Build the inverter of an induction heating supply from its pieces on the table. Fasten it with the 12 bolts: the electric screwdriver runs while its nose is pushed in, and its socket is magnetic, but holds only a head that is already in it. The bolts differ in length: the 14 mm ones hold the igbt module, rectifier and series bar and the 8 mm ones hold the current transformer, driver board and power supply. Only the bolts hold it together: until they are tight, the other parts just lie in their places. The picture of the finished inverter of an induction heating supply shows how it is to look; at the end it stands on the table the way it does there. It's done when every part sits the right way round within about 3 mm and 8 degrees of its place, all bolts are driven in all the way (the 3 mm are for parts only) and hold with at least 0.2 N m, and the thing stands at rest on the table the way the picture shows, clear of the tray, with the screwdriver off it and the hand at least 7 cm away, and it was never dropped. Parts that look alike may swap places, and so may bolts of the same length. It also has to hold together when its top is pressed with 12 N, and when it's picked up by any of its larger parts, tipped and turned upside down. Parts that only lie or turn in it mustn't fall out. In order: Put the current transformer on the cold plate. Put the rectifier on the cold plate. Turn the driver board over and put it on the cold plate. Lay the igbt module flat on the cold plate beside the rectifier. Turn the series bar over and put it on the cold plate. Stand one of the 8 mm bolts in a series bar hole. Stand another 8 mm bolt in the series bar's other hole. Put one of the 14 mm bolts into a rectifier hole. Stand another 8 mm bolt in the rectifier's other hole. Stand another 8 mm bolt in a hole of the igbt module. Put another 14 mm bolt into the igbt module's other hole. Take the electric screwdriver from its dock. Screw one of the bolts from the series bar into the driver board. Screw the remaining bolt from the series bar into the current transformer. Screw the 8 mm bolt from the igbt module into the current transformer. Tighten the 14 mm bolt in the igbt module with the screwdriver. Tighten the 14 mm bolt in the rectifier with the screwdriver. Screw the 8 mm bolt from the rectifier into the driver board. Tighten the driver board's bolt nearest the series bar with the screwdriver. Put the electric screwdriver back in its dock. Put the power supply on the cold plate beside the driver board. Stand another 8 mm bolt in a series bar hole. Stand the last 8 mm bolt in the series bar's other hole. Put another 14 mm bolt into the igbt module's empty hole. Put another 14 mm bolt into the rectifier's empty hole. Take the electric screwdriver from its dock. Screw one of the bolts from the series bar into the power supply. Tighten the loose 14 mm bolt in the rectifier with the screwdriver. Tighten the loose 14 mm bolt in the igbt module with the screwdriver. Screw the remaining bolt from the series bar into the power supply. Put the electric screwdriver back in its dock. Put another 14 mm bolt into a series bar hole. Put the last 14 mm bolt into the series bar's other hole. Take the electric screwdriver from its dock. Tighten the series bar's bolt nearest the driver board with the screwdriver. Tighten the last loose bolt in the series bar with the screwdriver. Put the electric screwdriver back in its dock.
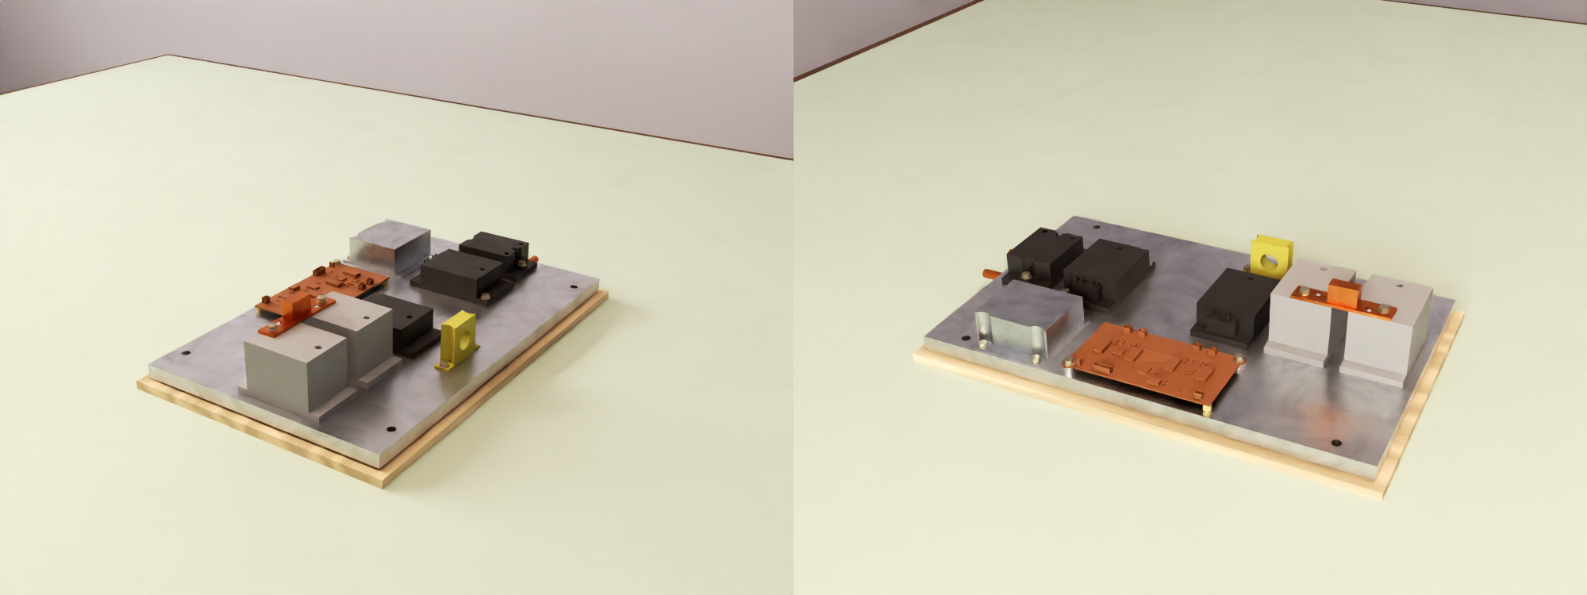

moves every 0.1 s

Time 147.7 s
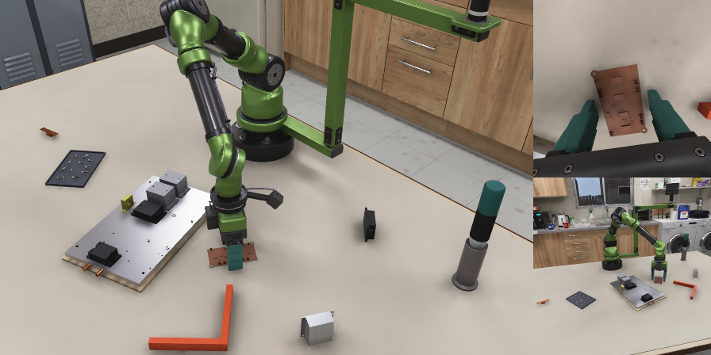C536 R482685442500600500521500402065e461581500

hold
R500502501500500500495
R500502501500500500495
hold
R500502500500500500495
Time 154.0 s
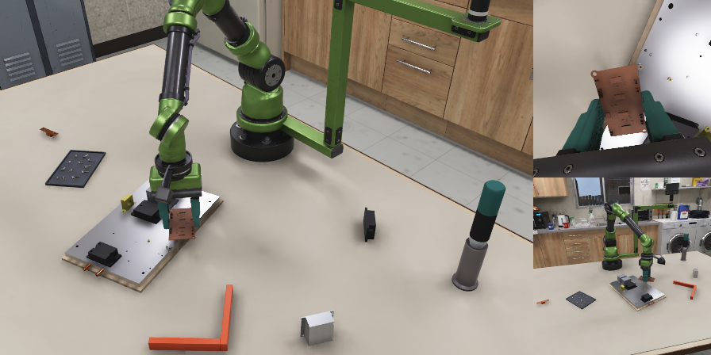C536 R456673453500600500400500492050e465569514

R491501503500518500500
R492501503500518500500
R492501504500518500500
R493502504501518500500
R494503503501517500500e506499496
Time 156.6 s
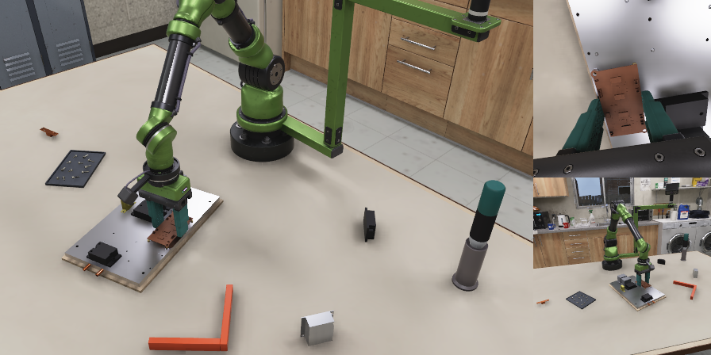C536 R449679456500600501411499545050e471569508

R500504500
R500504500e503501496
R500503500
hold
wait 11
R500501500500500500514
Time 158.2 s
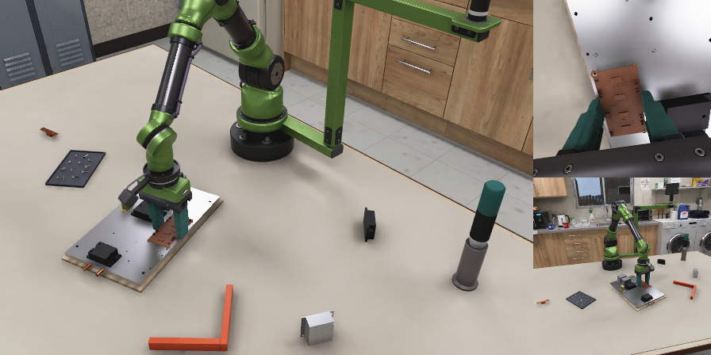C536 R449680456500600501411499545050e472569507

R500501500500500500507
hold
hold
hold
hold
hold
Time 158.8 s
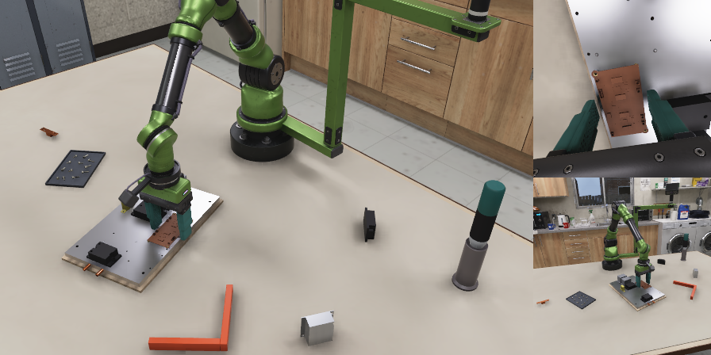C536 R450681456500600501411500545064e472569507

R499500501500500500504
hold
R500500500
hold
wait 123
R501496499e505498500
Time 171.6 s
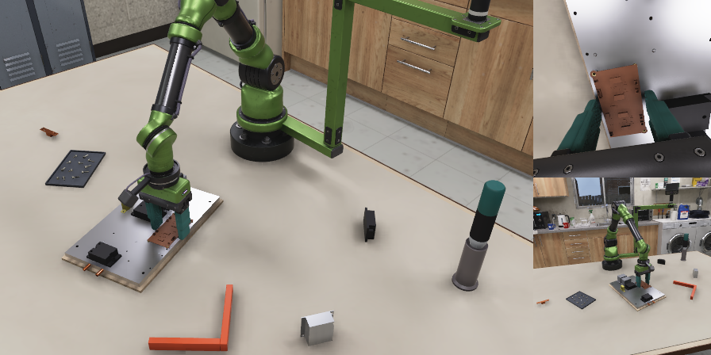C536 R449681456500600501411500545058e472569507

R502486498
R506476497500497500500e515491507
R512467499502492501500
R520465499503488501505
R523470500503485501500
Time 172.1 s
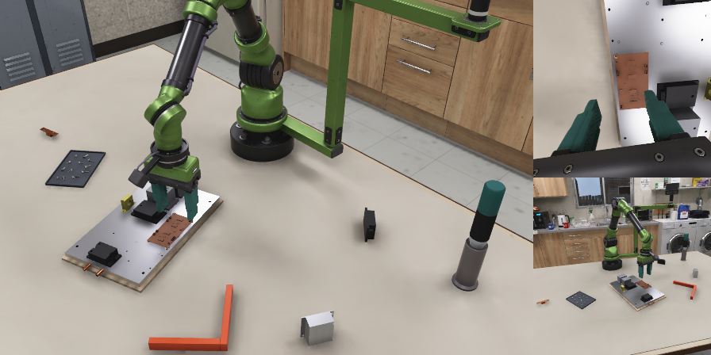C536 R456666455498600503406497533058e480564512

R526478501504483502500
R527484501504483502497
R529486501504482502500
R531488502504482502500
R534489502504483502500
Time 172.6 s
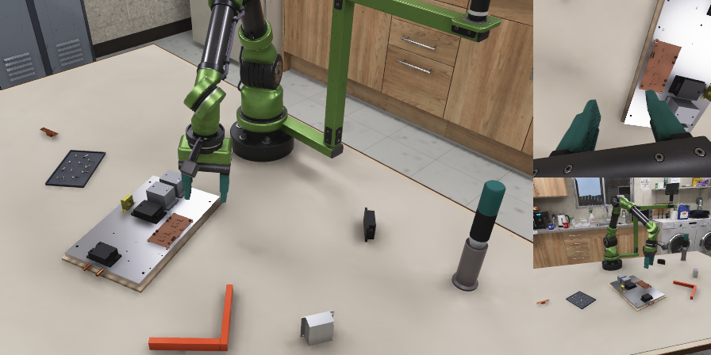C536 R471657456492599508400492500060e487561516

R537490502504483502503
R539491502504483502504
R539492501504483501500
R540493501504482501500
R541494501504482502500
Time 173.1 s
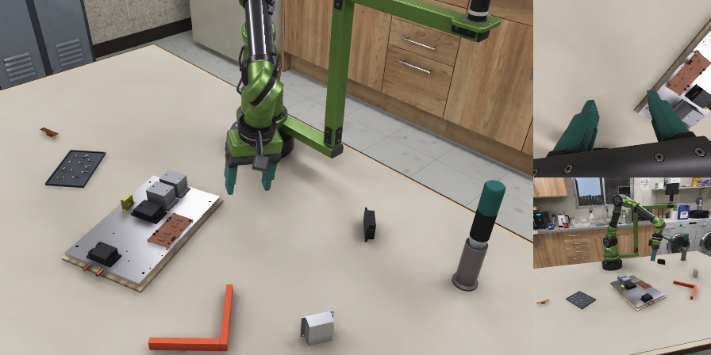C536 R492653457485598512406490467064e493559518

R542495501504483502500
R543497502504483502500
R544498502503483501503
R543498502503483501500
R543499502504482502505
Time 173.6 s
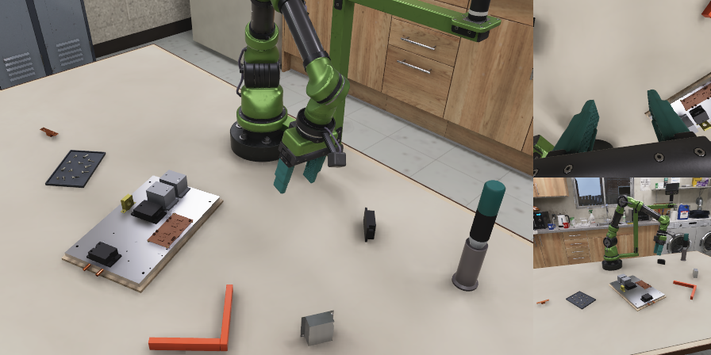C536 R515651458478597512422490438069e499561515

R543500502504482502500
R541501502504483502500e509509483
R539502501504483502500e505511480
R537502501503483501500e504513479
R537503502503483501500e506515478
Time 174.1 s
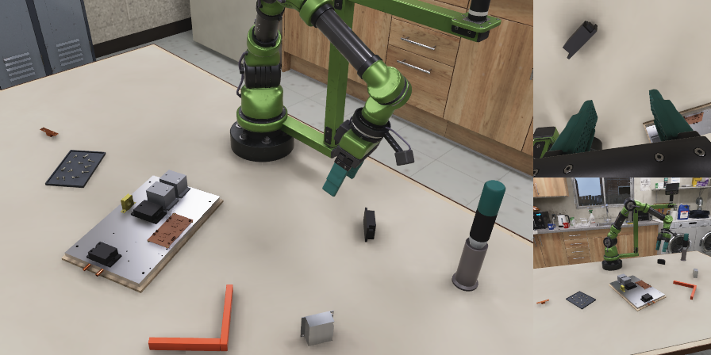C536 R537652458470595510446492416069e504566505

R534504501504483502500e508517477
R532506501504482502500e509518478
R530507501503482501500e510519479
R528509501503483501500e511521479
R526513501504484502500e512523479
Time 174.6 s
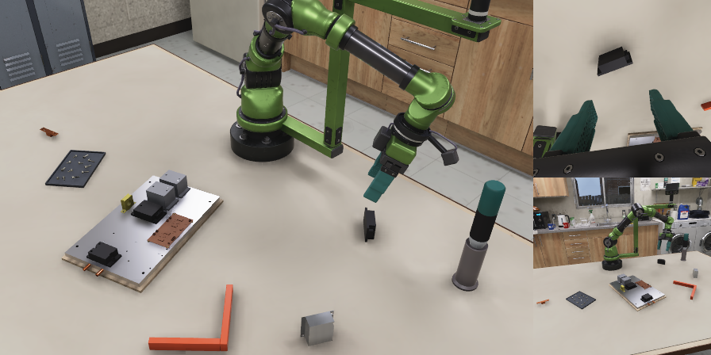C536 R554656459464593506476497403069e510576494

R521519501503485502500e510525479
R515522500502488501500e506524481
R508521500501493500500e501519485
R502516500
R499508500
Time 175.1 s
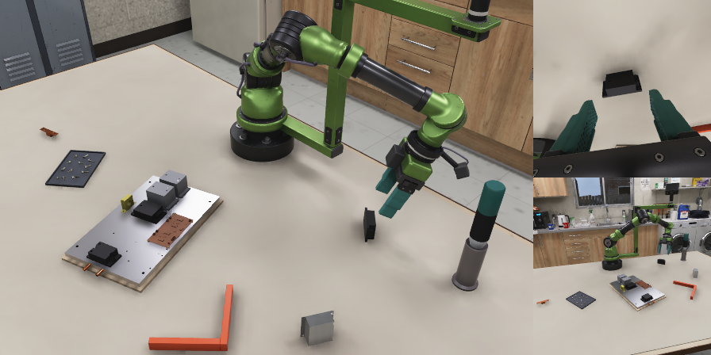C536 R559665459462592503491500400069e513587485

hold
R500500500
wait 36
R500502500
R499511500
R498520500
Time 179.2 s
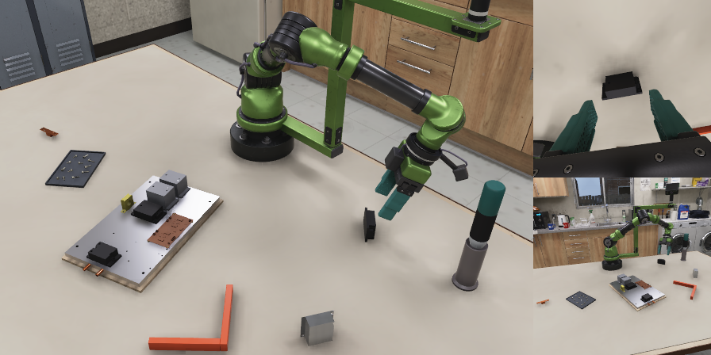C536 R559667459462593503491500400069e512588484

R497524500
R497523500
R497519500
R497516500
R498513500e498509494
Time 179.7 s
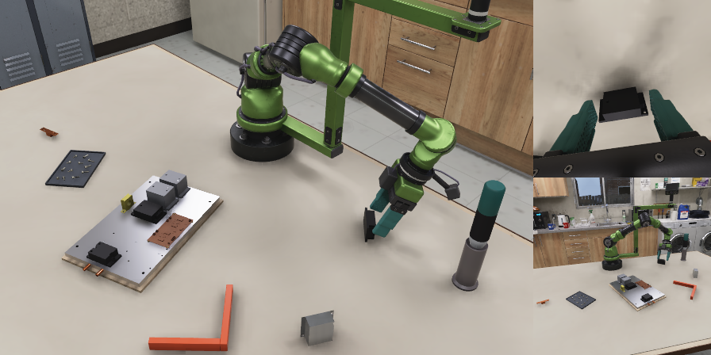C536 R557678459462592503491500400069e512593481

R498511500
R498509500
R499508500
R499505500
R500502500
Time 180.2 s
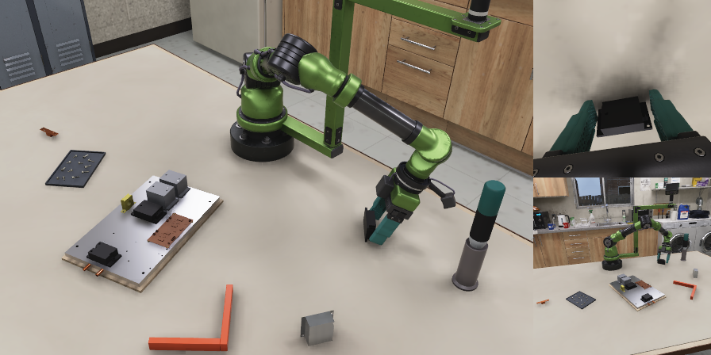C536 R556683459462592503491500400069e512596480

hold
R500500500500500500460
R500500500500500500460
R500500500500500500460
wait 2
R500500499500499500460
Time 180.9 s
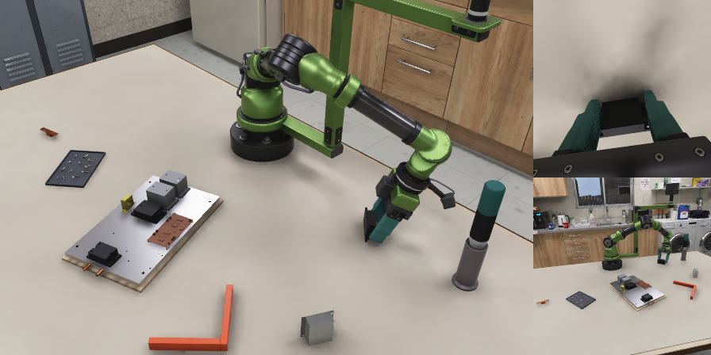C536 R556683459462592503491500400056e512596479

R500500500500500500490
R500500500500500500490
R500500500500500500490
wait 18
R500499500
R499492500501499498500
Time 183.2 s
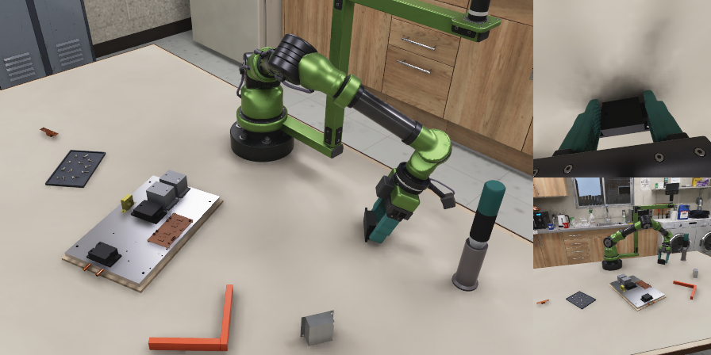C536 R556683459462592503491500400056e512596480

R497484499501499495500
R493482498502498490500
R488486496503496486500
R485489495503496483500
R484491494503496482500e449498503
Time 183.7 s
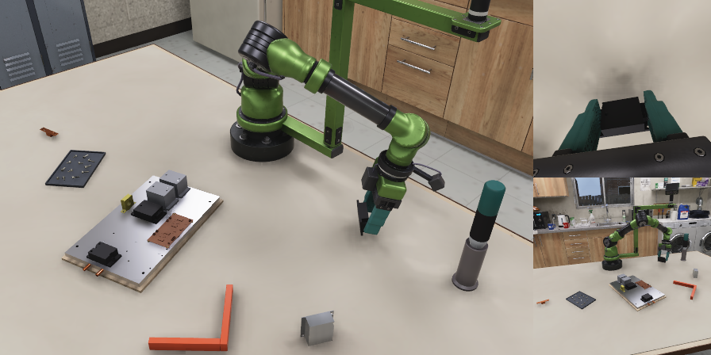C536 R552676457481598505497505400056e496590481

R482493494503495482500
R480494494503495482500
R478495494503495482500
R476496493503495482500
R475496492503496482500e451520511
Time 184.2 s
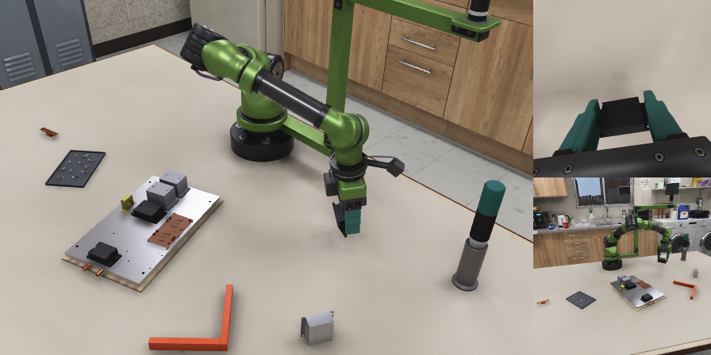C536 R541673454514598510509509401056e468593486

R474496492504496482500
R474497492504495482500
R474498491503495482500
R473498491503495482500
R473499492503495482500
